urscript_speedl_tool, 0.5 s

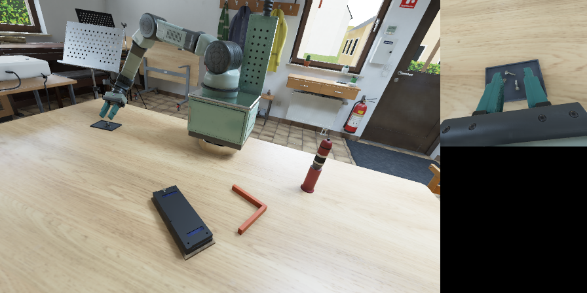R -506 410 924, -16 60 -78, -98 0 19, 34. Camera 458, 6 49 87, 99 -12 0

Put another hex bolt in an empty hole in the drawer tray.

speedl(in_tool([-0.011, -0.001, 0.001, 0.01, 0.08, 0.01]), a=5)
rq_move(162)
